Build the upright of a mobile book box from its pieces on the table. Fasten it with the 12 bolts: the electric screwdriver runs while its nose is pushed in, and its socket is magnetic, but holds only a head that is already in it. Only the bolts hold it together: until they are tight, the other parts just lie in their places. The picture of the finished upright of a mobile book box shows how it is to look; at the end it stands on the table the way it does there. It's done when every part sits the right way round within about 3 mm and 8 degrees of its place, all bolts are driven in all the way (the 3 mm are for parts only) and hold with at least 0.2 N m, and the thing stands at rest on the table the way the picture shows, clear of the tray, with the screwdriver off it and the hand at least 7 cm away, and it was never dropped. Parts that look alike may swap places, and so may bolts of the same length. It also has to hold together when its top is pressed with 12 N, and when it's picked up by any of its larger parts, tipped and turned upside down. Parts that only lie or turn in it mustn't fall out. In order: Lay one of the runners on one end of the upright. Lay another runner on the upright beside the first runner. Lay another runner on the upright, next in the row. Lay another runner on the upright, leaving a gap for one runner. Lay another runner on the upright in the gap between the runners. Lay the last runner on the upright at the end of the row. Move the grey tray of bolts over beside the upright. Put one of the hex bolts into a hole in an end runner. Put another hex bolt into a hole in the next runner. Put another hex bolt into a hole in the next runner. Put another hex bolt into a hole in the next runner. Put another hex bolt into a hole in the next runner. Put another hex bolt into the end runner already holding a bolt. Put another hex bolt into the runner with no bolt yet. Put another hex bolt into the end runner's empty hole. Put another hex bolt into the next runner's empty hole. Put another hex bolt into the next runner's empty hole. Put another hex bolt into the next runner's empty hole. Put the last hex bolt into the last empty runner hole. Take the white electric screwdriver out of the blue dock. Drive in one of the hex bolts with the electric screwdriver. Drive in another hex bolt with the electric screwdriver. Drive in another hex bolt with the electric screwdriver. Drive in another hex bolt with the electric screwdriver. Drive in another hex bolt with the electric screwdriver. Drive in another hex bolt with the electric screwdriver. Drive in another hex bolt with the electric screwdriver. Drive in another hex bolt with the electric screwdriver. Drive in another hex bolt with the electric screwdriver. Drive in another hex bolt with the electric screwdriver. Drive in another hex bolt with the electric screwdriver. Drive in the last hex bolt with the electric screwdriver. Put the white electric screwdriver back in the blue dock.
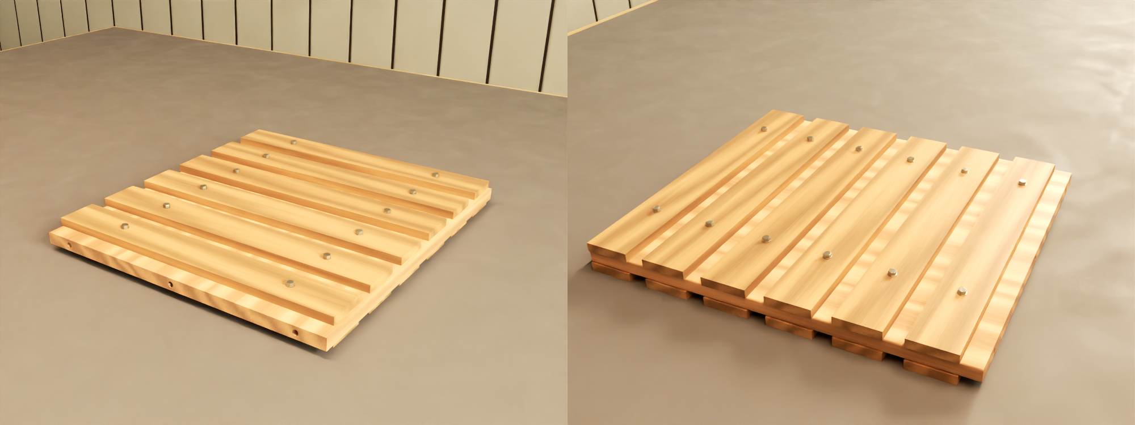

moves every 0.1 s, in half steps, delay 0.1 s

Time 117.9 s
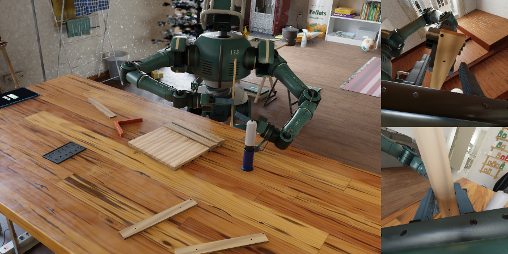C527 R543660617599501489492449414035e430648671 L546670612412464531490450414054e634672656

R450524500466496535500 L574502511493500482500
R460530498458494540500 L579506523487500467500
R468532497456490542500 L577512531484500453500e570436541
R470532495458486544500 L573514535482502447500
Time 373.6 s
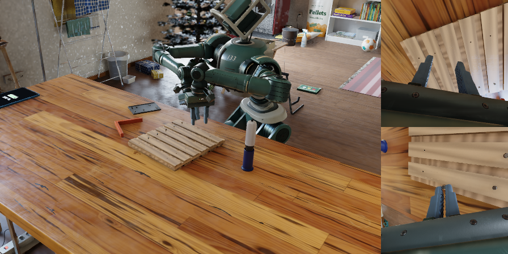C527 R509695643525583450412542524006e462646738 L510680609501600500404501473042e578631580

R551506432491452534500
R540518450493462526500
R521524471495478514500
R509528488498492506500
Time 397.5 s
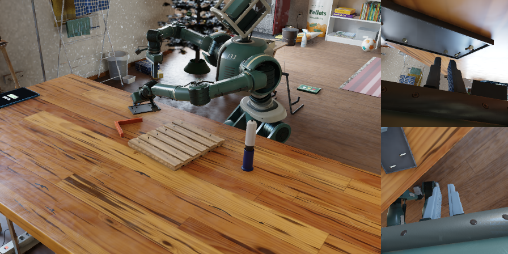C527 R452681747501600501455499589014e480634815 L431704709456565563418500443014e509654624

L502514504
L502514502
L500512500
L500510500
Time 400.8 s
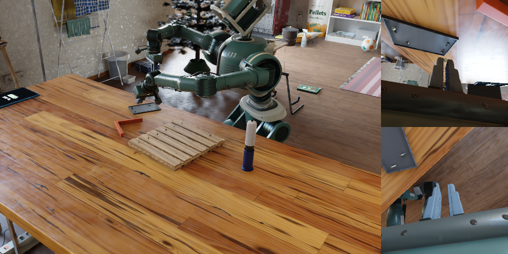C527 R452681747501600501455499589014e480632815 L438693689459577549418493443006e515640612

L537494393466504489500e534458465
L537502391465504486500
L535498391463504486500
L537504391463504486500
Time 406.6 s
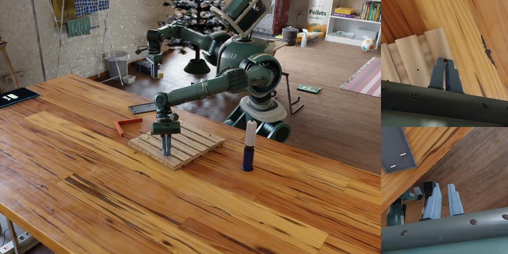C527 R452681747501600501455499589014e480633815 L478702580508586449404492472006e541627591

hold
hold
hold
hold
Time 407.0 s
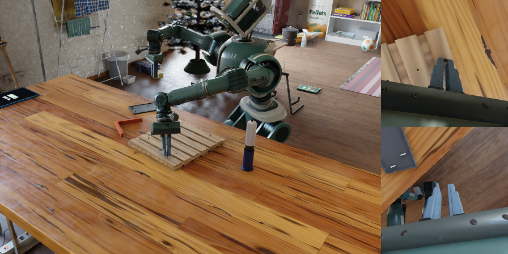C527 R452681747501600501455499589014e480633815 L478702580508586449404492472006e541627591

L500502500
L500502500500500500514
L500502500500500500508
hold
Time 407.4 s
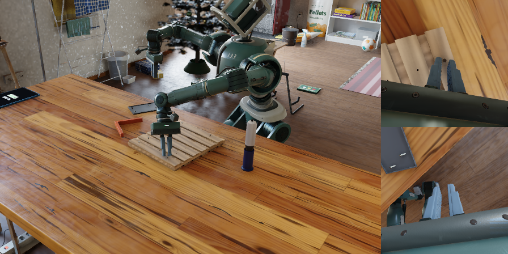C527 R452681747501600501455499589014e480633815 L478702580508586449404492472016e541627591

hold
L500494500
L498478502
L495464516504500502500
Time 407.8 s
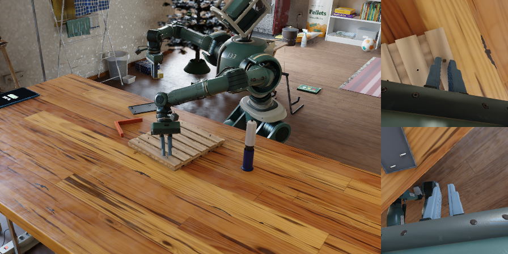C527 R452681747501600501455499589014e480633815 L478701580508586449404492472014e541627591

L490464548512500509500
L485476575519498513500
L478490595523496517500
L473502607527496517500
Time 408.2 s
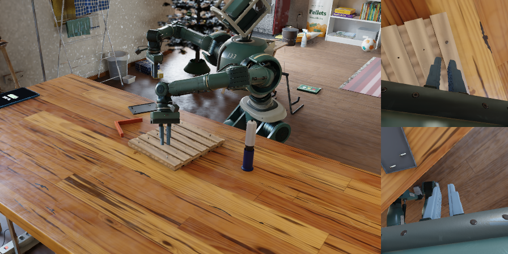C527 R452681747501600501455499589014e480633815 L475695592501591458406487470014e542624591

L473506611529496517500
L473506609529496517500
L475506609529496515500
L477506609529496515500e480506511
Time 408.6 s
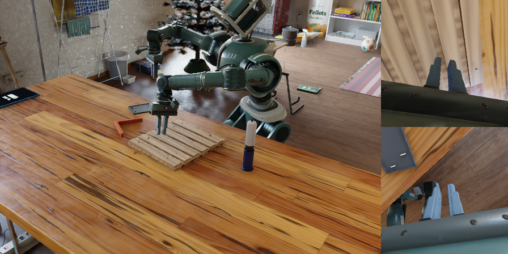C527 R452681747501600501455499589014e480633815 L469696616490597478409482464014e539625592

L475506609529496515500
L473504609529496515500
L473504607531496513500
L475504609531496513500
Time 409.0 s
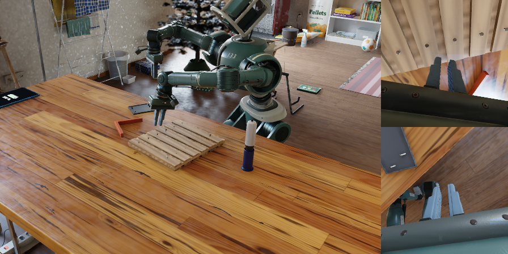C527 R452681747501600501455499589014e480633815 L464697640480598498412481456014e534627595

L477504609531496513500e471516519
L477502611531496513500
L473500611531496513500
L473500611532496511500
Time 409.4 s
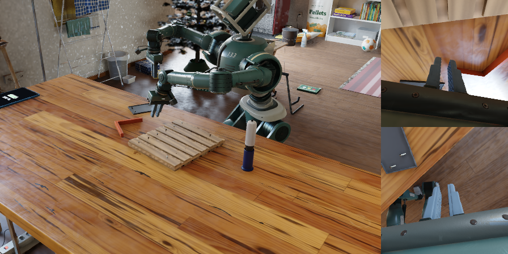C527 R452681747501600501455499589014e480632815 L458698664470593520415484449014e527631600

L475498609532496511500
L477498609532496511500e469526533
L475500609532498511500
L473500609532498509500
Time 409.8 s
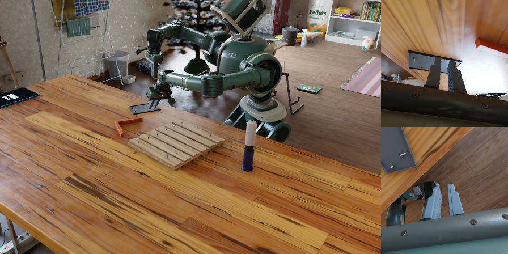C527 R452682747501600501455499589014e480633815 L453698688462584540418489443014e520638607

L473498607532498509500
L476502601532498509500e472538545
Re500504500 L480516583526498507500
L485530559518500505500
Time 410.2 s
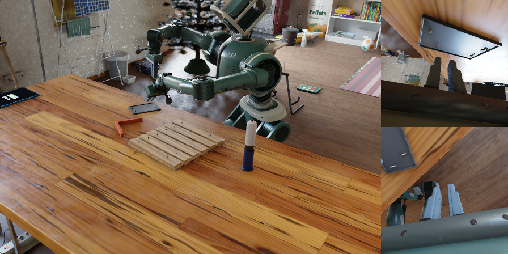C527 R452681747501600501455499589014e480632815 L447698711456570557420498441014e513646616

L493534530510500504500
L498524510
L502518500
hold
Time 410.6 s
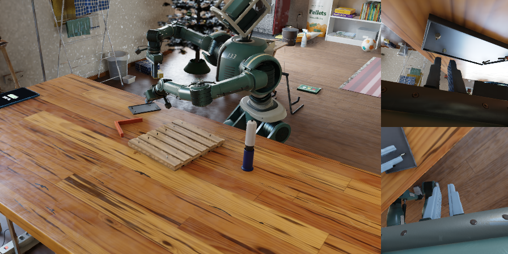C527 R452681747501600501455499589014e480633815 L446704717455565561420500440014e511654621

hold
hold
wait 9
L502502502
L506506504502498500500e500500502
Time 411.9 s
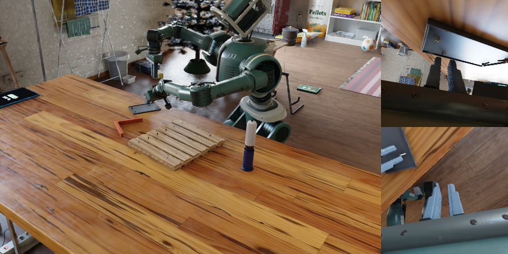C527 R452681747501600501455499589014e480633815 L446705717454565561420499440014e511654621

L506510506
L504510504
L502512500
L500508498
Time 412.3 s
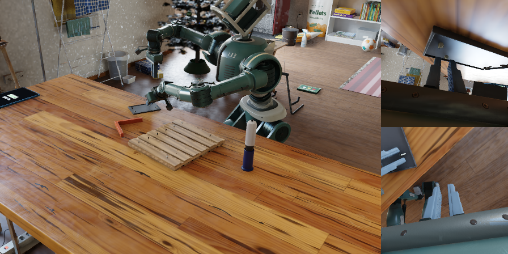C527 R452682747501600501455499589014e480633815 L447707718454565561420500440014e511655621

L500506498
L500506500
hold
L500502500500500500486
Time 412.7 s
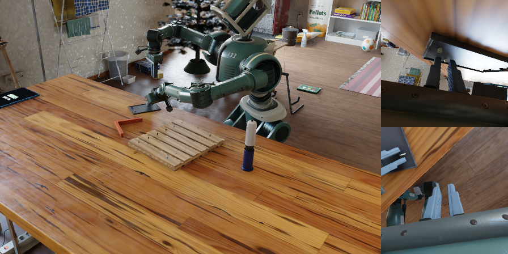C527 R452681747501600501455499589014e480633815 L447708717454565561420500440014e511656621

hold
hold
hold
hold
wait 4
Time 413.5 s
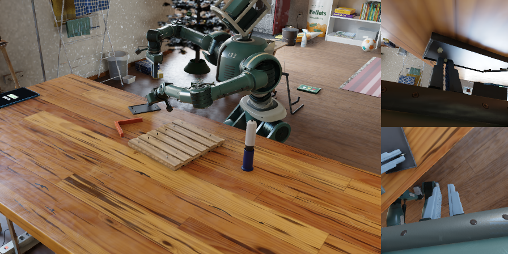C527 R452681747501600501455499589014e480633815 L447708717454564561420500440005e511656621

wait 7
L500496498
L500478498
L502456492496500498500
L509440472492500498500
L516442449486500497500
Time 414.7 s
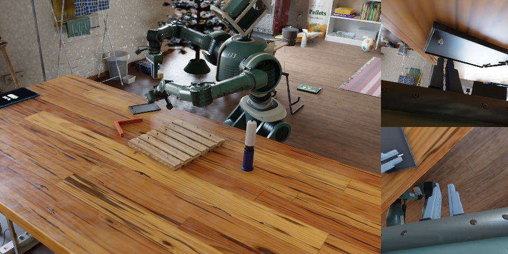C527 R452681747501600501455499589014e480633815 L447703716454566560420500439005e511653620

L523462423480502495500e524442455
Re500504500 L526482409476502493500
L526492401472502491500
L528498397468502491500e536458460
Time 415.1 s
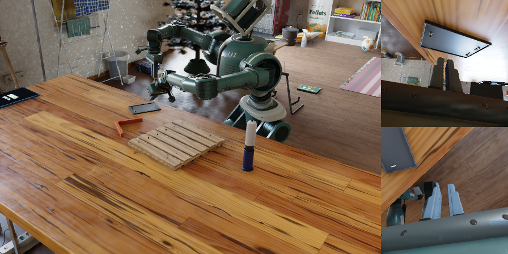C527 R452681747501600501455499589014e480633815 L452694701457574551420494440005e516641611

L529498395468504491500
L531502393466504489500
L531504391465504486500
L533504391463504486500
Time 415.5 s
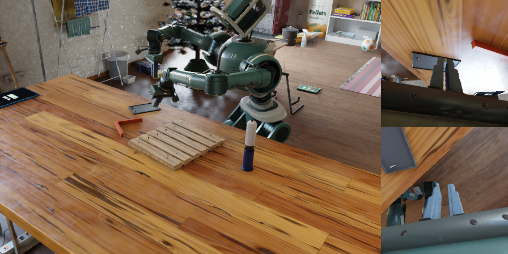C527 R452681747501600501455499589014e480633815 L458694678463587533418487444005e524634602

L533504391461504484500e529464483
L533504389461504482500
L535504389461504482500
L535504389461504482500
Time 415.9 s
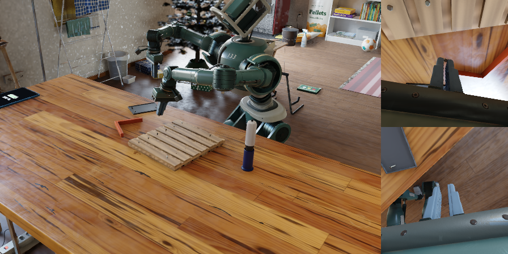C527 R452682747501600501455499589014e480634815 L466694655474596509414481452005e531627598

L533500389463506482500
L531500391465506480500e520478491
L531500393465504480500
L531500395467504483500
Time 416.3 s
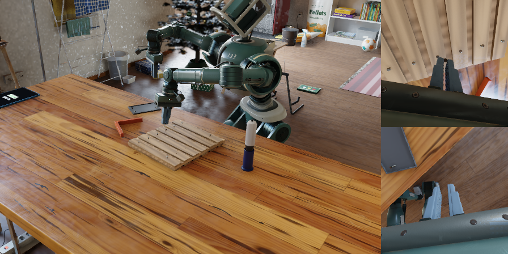C527 R452681747501600501455499589014e480633815 L474694629489597480409482462005e538622594

L531502395471504483500
L531502395473502483500
L533500395475502483500
L532502401477502485500e525496487
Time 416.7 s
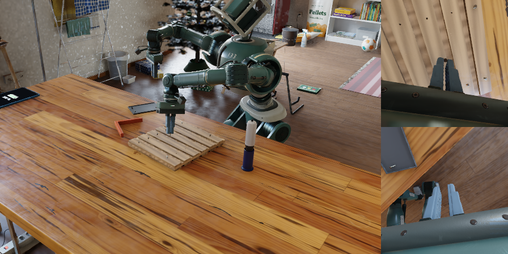C527 R452681747501600501455499589014e480633815 L480694609499593462407486467005e542622592

L528510415481502487500
L519518439486502491500
L509526468492502496500
L504524490496500498500e498520496
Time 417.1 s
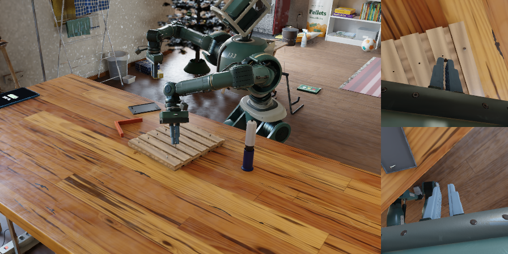C527 R452681747501600501455499589014e480633815 L486696591507586450405490470005e546622589

L502516500
L500508500e502516494
hold
L500502500
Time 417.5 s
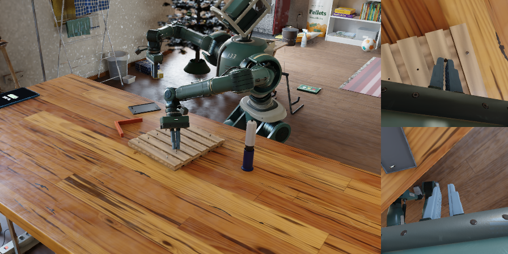C527 R452681747501600501455499589014e480633815 L487700589508585448405491470005e546626588

hold
hold
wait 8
L500502500
L500506500
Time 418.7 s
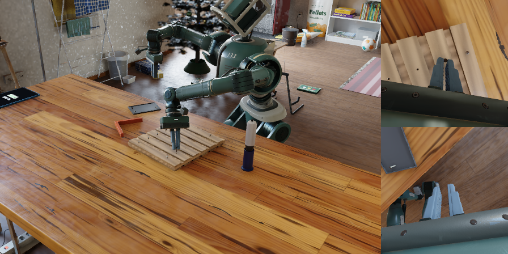C527 R452681747501600501455499589014e480633815 L487700589508585448405491470006e546627588

L500508500
L500506502
L500504502
hold
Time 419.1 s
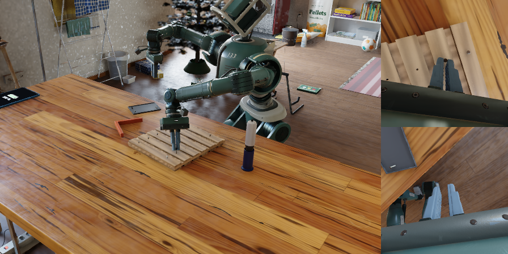C527 R452681747501600501455499589014e480633815 L487701589508585448405491470006e545627588

L500502500
L500504500
hold
hold
hold
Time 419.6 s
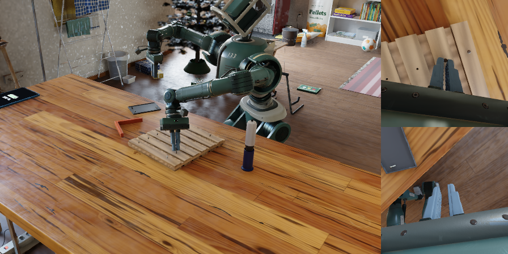C527 R452681747501600501455499589014e480633815 L487702590508585448405491470006e545627588

hold
hold
hold
hold
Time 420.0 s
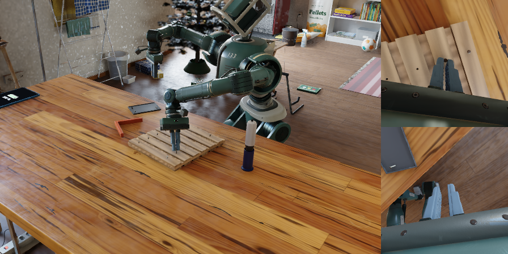C527 R452681747501600501455499589014e480633815 L487702590508585448405491470006e545627588

hold
hold
hold
L500502500
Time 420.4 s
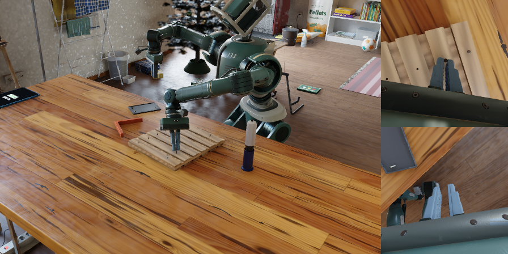C527 R452681747501600501455499589014e480633815 L487702590508585448405491470006e545627588

L500500500
L500500498
hold
L500500498
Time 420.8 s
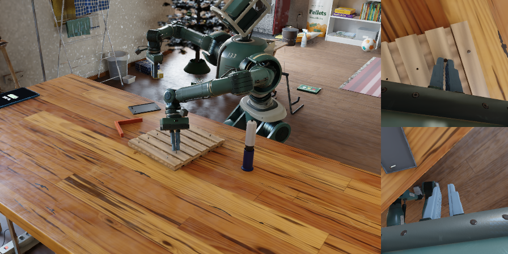C527 R452681747501600501455499589014e480633815 L487702589508585448405491470006e545627588

L502500498
L502502500
L502502502
L500502502
